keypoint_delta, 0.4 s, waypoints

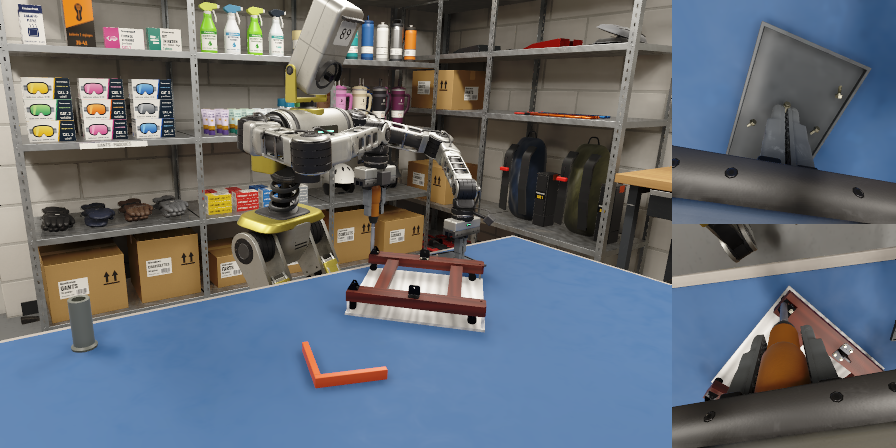R 108 327 1342, 0 100 1, 79 0 61, 35. L 378 492 1440, 0 100 0, -81 0 -59, 2. Base. Camera 507, 0 26 96, 100 -1 0

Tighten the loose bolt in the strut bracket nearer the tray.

R504489499528499522474499480 L500501500504500503497500497 B500500500
